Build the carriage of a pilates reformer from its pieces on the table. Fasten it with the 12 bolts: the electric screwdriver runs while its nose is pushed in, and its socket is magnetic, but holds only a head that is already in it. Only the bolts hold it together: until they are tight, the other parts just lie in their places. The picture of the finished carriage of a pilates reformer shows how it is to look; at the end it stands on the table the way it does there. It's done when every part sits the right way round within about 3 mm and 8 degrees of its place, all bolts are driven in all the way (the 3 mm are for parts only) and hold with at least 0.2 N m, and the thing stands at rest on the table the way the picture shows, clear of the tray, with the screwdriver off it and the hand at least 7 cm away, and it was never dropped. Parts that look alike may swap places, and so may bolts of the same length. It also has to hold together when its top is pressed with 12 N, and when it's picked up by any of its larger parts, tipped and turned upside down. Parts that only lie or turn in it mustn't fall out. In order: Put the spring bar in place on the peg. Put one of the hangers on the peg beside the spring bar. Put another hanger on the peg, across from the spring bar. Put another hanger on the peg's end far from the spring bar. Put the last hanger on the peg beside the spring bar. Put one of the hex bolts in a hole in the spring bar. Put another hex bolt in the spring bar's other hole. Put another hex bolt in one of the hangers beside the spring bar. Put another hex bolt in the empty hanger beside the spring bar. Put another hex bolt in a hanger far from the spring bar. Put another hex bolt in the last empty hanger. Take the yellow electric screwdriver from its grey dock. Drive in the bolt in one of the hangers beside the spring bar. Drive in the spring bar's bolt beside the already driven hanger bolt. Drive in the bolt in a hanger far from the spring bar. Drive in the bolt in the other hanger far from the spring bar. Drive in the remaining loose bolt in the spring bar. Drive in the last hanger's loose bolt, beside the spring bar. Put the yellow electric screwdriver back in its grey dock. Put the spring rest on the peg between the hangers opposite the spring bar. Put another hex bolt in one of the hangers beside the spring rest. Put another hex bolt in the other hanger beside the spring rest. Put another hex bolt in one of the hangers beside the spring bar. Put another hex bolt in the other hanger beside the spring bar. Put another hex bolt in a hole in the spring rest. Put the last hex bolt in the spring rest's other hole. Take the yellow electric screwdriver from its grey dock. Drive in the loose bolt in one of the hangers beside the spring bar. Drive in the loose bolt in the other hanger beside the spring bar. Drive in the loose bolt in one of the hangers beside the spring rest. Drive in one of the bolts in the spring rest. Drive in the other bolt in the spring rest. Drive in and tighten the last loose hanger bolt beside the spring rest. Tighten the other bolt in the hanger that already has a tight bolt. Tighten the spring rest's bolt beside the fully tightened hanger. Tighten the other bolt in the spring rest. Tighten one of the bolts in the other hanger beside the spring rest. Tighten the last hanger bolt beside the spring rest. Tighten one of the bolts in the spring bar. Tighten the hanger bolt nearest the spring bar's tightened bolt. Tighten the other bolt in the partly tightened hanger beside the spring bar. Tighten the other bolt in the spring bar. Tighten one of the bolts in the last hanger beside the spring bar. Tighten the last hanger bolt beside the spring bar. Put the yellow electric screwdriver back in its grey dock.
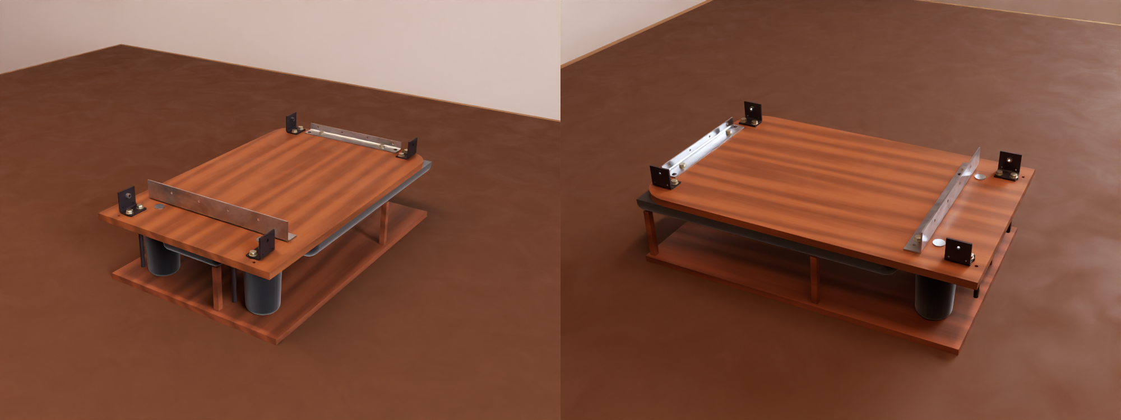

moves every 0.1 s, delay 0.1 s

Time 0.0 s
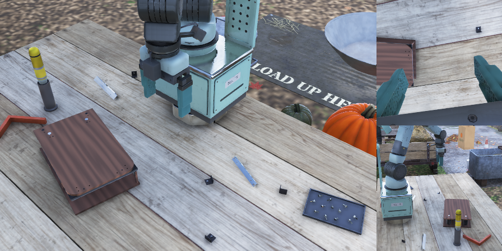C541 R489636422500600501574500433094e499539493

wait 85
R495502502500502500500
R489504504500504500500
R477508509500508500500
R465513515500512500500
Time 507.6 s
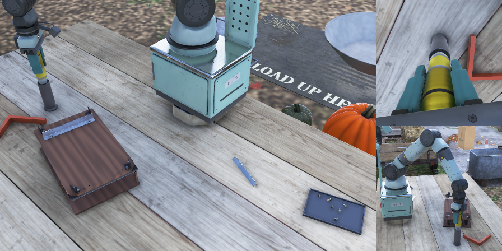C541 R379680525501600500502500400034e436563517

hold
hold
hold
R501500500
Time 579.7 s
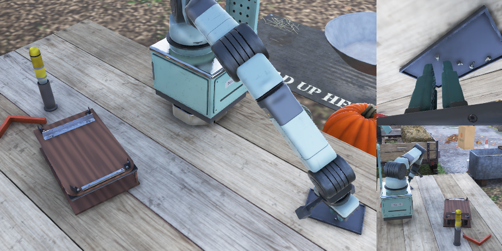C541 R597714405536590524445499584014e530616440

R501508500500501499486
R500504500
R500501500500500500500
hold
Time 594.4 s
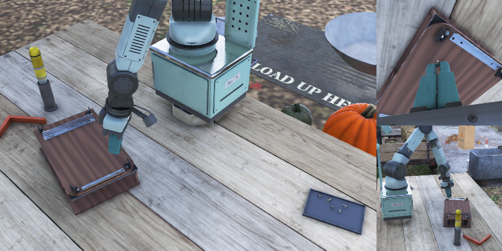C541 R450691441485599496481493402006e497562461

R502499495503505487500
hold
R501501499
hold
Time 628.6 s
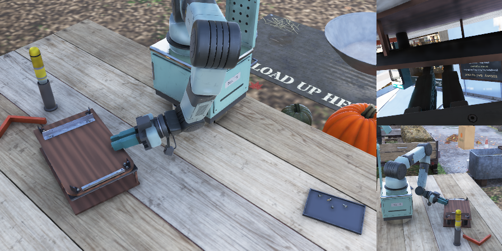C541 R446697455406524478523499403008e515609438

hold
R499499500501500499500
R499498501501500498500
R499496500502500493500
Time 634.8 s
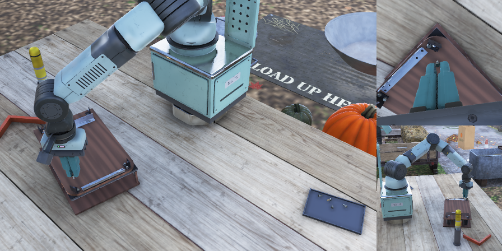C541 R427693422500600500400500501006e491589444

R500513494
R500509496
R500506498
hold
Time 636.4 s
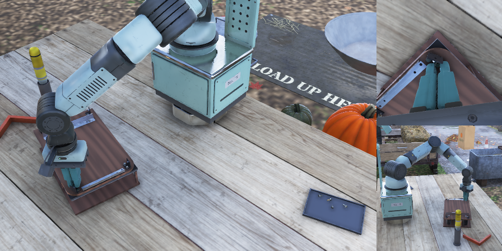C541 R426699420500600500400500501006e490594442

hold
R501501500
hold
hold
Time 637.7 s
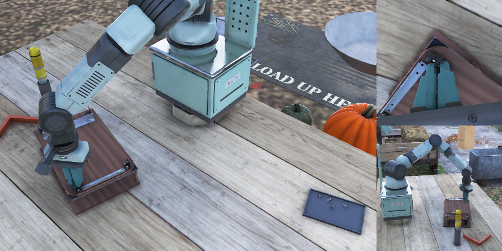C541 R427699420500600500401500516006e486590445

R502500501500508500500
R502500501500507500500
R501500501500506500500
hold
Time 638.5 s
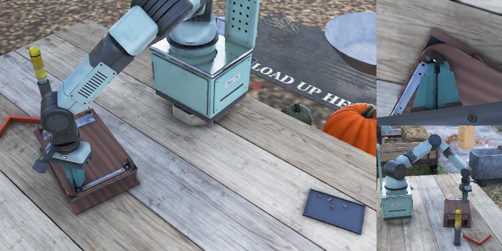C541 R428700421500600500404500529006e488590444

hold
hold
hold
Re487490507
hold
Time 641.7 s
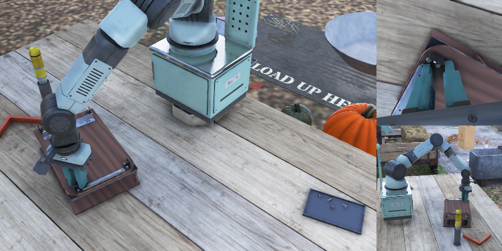C541 R428701421500600500404500529016e482586447

hold
R500499501
R500497502
R501493504
R502489506
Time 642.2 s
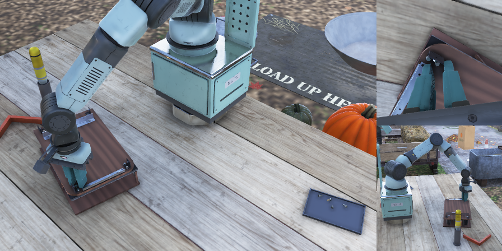C541 R428700421500600499404500529016e482586447

R502489507
R502491506
R501495504
hold
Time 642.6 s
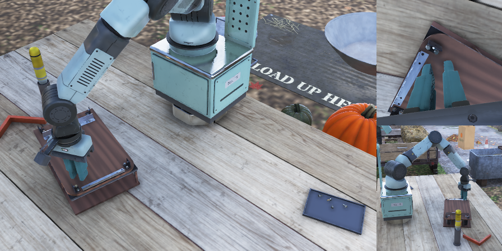C541 R429696424500600499404500529016e484582449

hold
hold
Re495497503
hold
hold
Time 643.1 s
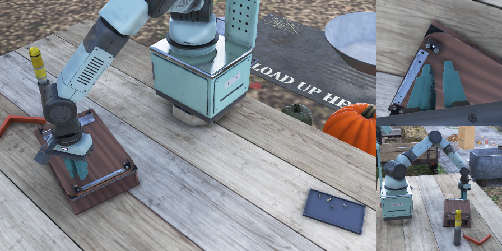C541 R429696424500600500404500529016e483581449

hold
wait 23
R500498500
R501495500500499500500
R505489499500494500500
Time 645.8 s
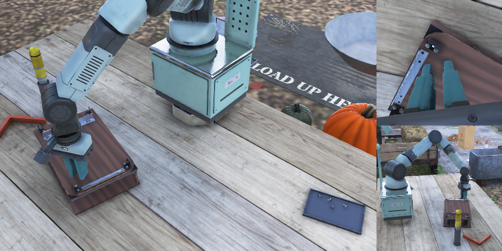C541 R429695424500600500404500529016e483581450

R511483497500486500500
R519477494500477500500
R526474492501469500500
R533475489501462500497
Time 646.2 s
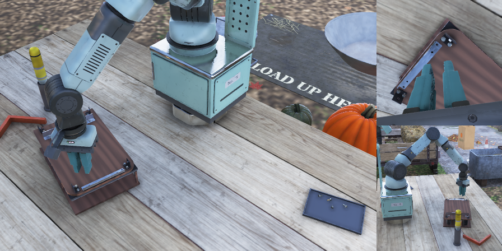C541 R435688422500600499400500505016e486575453

R536481490500460500507
R539488491500460499500
R542493491500460499500
R546496491500459500500
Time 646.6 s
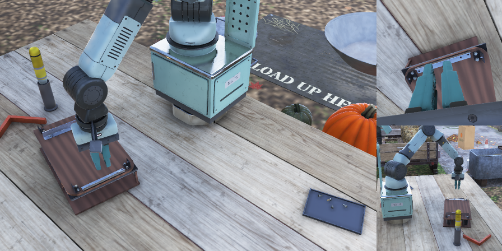C541 R450681418501600500413500451013e492566458

R544497494500460500500
R545497495500459500500
R544497496500460500500
R545497496500460500500
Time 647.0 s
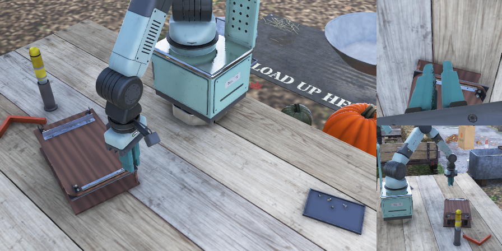C541 R468679416500600500454500411013e498561461

R545497496501460500500
R544497497501460500500
R544498498500460500500
R544498498500460499500
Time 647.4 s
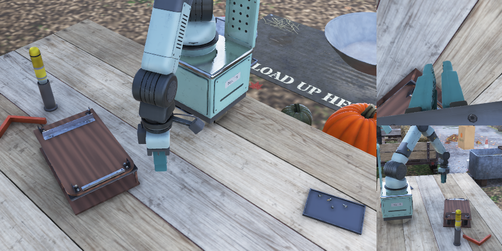C541 R486678414500600501510501401013e504558464

R543498498500460499500
R544498498500460500500
R545498498500460500500
R545498497500460500500
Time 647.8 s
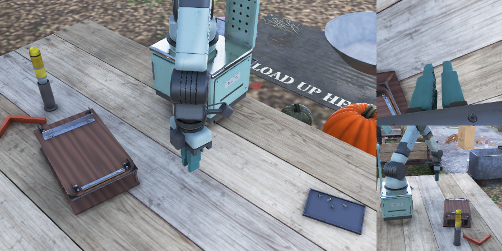C541 R504677413500600500563500422013e508556466

R544499496500461500500
R546501495500459500500
R544502496500460500500
R543503497500461500500
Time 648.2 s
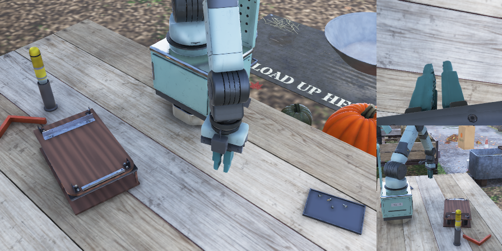C541 R523677412500600501595501468013e512557466

R545503498500460500500
R544503499500460500500
R545502499500459500500
R544501499500460500500
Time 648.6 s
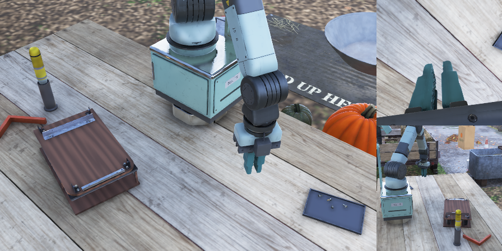C541 R541678411499600500597501525013e517560463

R546501500501460500500
R545502500500460500500
R544503501500460499500
R544504503500460499500
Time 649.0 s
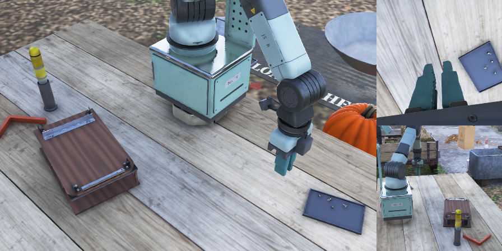C541 R559679411499600500567500574013e522565460

R543503504500461500500
R543503505500461500500
R543504506500459500500
R539508506500459500500
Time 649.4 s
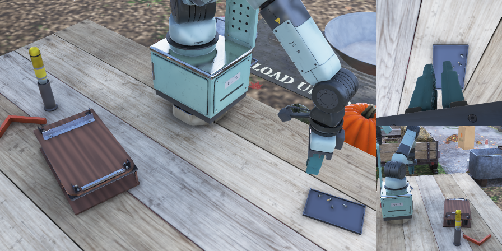C541 R577680413499600501517500599013e527571456

R533515506500460500500
R527526505500460499500
R520535505500460499500
R515541505500460500500
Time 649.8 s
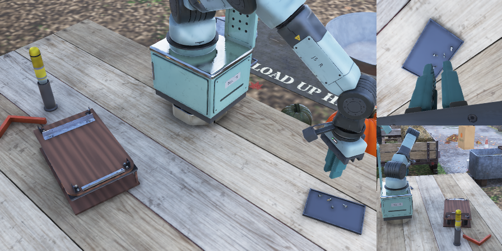C541 R590688415500600501460499592013e533581452

R513544505499460500500
R513544505499461500500
R512540503500465499500
R509531501500472499500
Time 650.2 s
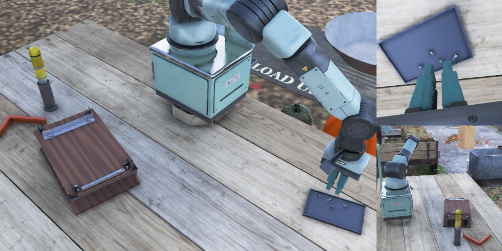C541 R595706417499600500417499556013e537595447

R505521500500483500500
R503512500499491500500
R501505500
hold
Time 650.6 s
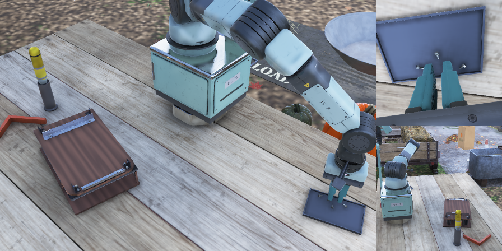C541 R597714418500600500407500536013e540605446

hold
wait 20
R499502497500498500500
R498504495500496500500
R497506492501494500500
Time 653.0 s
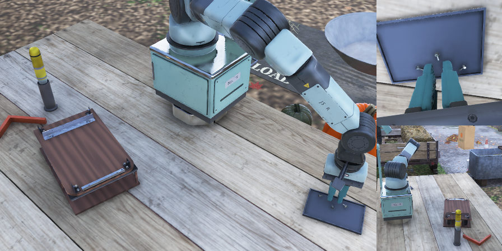C541 R597714417500600499407500536013e540605445

R497507491500494500500
R497508492500495500500
R498509496500497500500
R499507498
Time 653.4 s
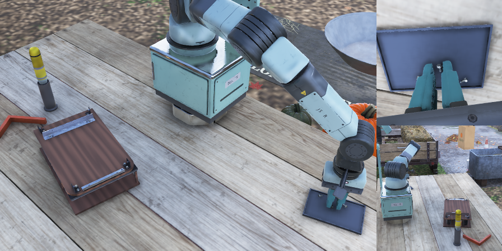C541 R596717414500600500404500528013e539609444

R500505499500499500487
hold
R500501501500500500500
hold
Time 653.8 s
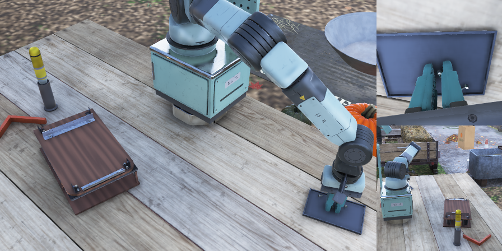C541 R596719413500600500404500527011e539611444

R500500500
hold
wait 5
Re505495503
hold
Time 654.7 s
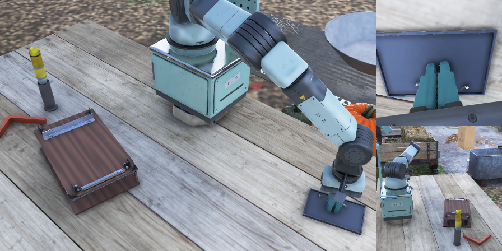C541 R596719413500600500404500527006e539611444

hold
hold
R500498500
R500494500
R495488500500504500500
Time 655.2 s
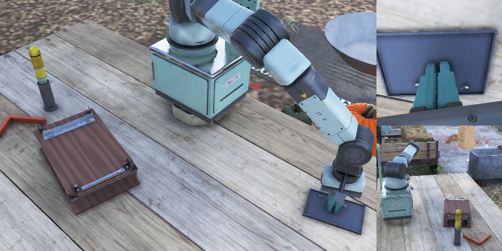C541 R596719413500600500404500527006e540609445

R487484498500510500500
R474484497500519500500
R463487497500528500500
R453489497500535500500
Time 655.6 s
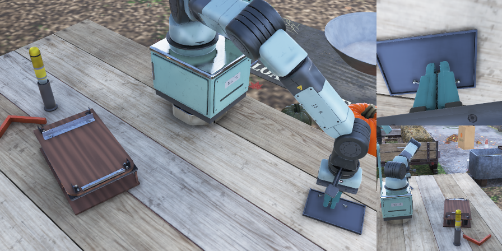C541 R591713413500600500408500540006e536603445

R449489497500539500500
R448489499501540500500
R450490503501539500500
R449490505500540501500
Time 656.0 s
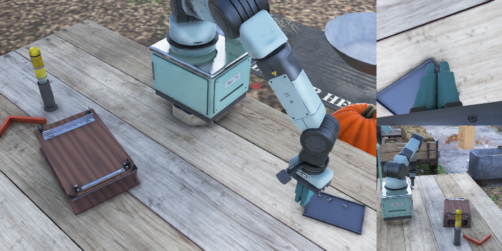C541 R571709412500600500441500581006e526590445

R449491507500540501500
R449492508501540500500
R448492510501539500500
R449492511500539500500
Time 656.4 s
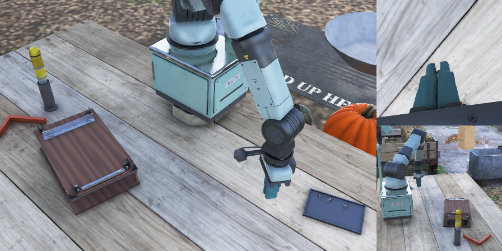C541 R550705414500600500494500600006e518579449

R449492511500540500500
R451493512500539500500
R452494513501539501500
R453494515501540501500
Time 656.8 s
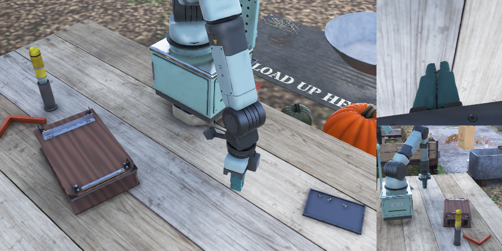C541 R529702419500600500548500588006e511571453

R454493516500540500500
R453493517500539500500
R451495518500539500500
R452496520500539500500
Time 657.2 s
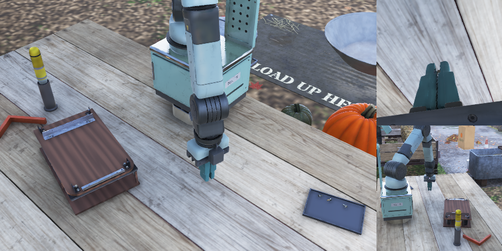C541 R510699425500600500588500547006e503565457

R452496521500539500500
R453496521500539500500
R452497521501540500500
R452497521501539500500
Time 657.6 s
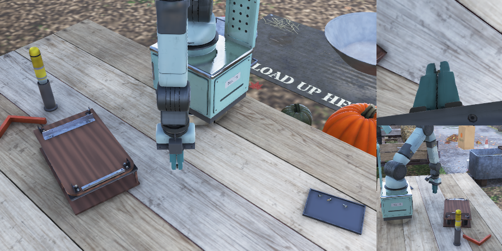C541 R490697434500600500600500493006e493562462

R452498521500539500500
R452499522500540501500
R453500523500540501500
R455500524500539500500
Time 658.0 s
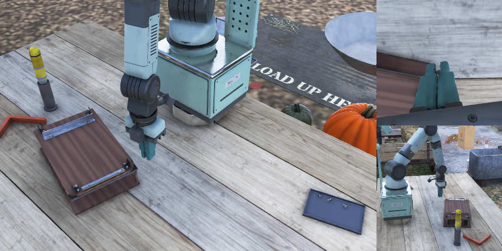C541 R470696442500600501580500440006e482560466

R456501525500538500500
R461504523500534500500
R468508519500528500500
R480509512500517500500
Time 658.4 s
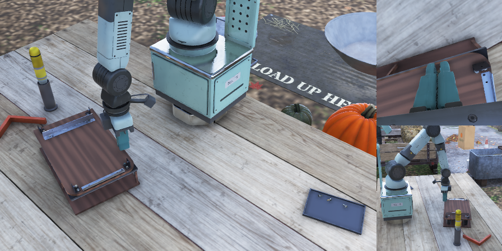C541 R453697452501600500538500408006e471561470

R490509507500508500500
R497507502500502501500
R499505500500501500515
R500503499500500500508
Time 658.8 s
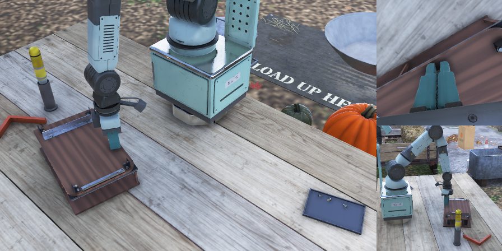C541 R447701455501600500523500403006e465564471

hold
hold
hold
R497499499
